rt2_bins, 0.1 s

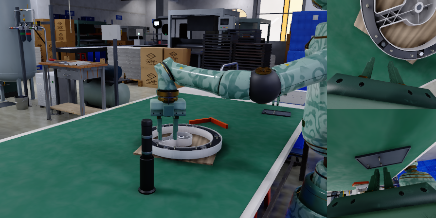R 227 -502 53, 6 70 -71, -100 8 0, 12. L 612 340 97, -1 1 -100, -93 -36 1, 38. Base. Camera 362 1194 417, 29 -92 -25, -95 -30 1

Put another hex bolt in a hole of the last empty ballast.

0 128 129 126 128 128 128 227 128 128 128 128 128 128 168 128 128 128
